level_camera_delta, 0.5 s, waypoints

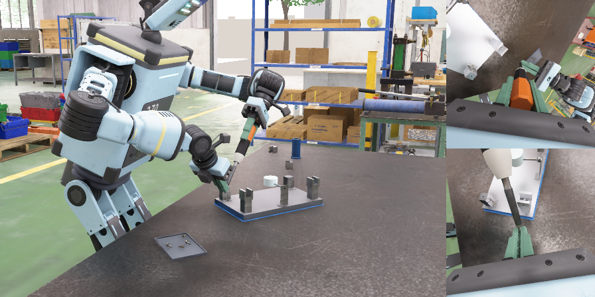R 0 441 1405, 36 79 50, 81 0 -59, 3. L 70 316 1501, -37 77 -52, -27 -63 -73, 30. Base. Camera 558, 0 22 97, 100 0 0

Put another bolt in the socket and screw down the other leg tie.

R502497502500500500497 L500499500500500500470 B500500500
